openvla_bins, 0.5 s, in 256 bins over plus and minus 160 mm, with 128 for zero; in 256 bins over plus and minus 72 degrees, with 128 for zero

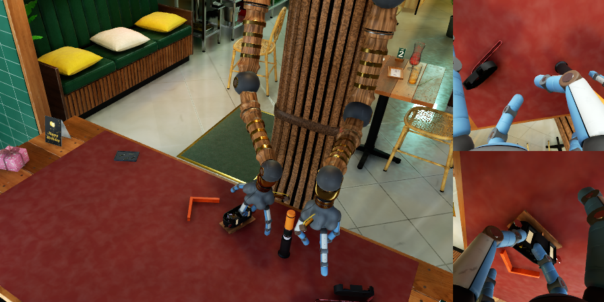R 97 247 1705, -23 62 75, -78 35 -53, 20, tips 0 -19 179, 115 0 177, 0 20 178, -115 0 177. L 308 314 1431, -4 81 58, -100 -2 -4, 36, tips 0 28 179, 146 0 157, 0 -27 179, -146 0 158. Base. Camera 1267, 4 -81 -58

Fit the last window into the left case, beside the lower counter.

128 132 131 129 127 129 6 128 128 128 128 128 128 128 128 128 128 128 128 128 128 128 128 128 128 47 128 128 128 128 128 128 128 128 128 128 128 128 128 128 128
